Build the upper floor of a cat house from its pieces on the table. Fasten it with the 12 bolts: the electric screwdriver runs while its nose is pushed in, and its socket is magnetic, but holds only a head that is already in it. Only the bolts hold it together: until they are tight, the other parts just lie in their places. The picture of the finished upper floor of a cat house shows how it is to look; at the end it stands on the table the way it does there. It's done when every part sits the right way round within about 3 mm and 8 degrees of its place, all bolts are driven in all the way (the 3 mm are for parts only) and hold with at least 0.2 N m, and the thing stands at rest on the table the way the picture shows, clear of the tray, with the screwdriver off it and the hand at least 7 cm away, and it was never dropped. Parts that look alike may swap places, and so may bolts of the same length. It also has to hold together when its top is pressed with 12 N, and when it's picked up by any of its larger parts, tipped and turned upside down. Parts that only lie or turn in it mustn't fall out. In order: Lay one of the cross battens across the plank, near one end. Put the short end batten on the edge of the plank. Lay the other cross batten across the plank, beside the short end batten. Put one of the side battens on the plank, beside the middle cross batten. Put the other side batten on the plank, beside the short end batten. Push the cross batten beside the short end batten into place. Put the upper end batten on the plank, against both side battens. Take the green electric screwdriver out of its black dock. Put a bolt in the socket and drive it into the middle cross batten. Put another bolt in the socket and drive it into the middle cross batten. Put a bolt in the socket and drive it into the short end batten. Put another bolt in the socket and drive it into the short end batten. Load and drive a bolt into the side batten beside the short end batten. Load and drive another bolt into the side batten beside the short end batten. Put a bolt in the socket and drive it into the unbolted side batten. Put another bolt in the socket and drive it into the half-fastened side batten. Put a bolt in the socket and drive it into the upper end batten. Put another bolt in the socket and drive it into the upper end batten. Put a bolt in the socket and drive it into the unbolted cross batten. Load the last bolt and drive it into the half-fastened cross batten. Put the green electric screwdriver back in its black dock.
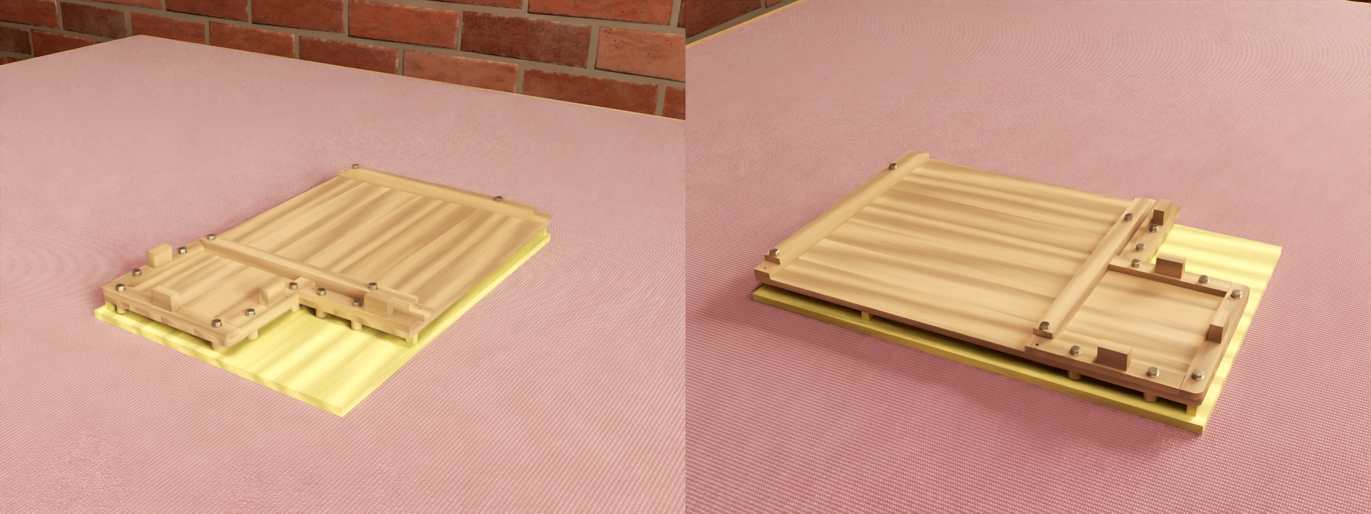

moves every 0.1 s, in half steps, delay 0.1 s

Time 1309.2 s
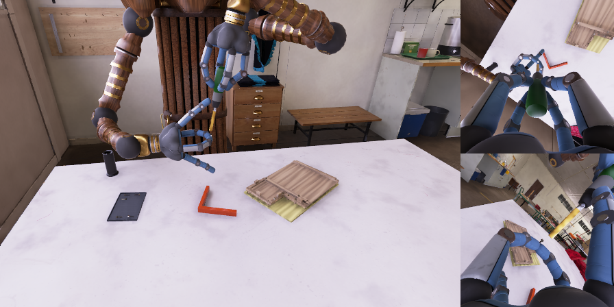C528 R485603471598496519519500402000t500493662i633500668m500507662r367500668e359615544 L492556471477597496595523522029t500525678i525500678m500476678r476500678e591526524

R498494500500500502500 Lt504473483m501540471
R498492498 Lt504473483i460499473
R498492498498500502500 Lt504473483m500540471
R498490498498500502500 Lt504473484
R498490498500500502500t500502499 Lt504473483i459499472
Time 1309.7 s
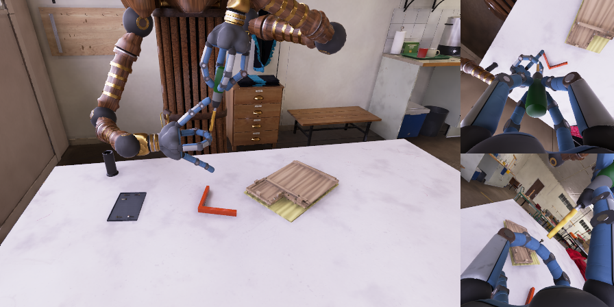C528 R485602470598498519519500402000t500493662i633500668m500507662r367500668e358614543 L492556471477597496595523522029t500525678i525500678m501476678r476500678e591526524

R498492498500500502500 Lt504473483
R498492500 Lt504473483
R500492502 Lt504473483
R500492502 Lt504473483
R500492502m500498499 Lt504473483
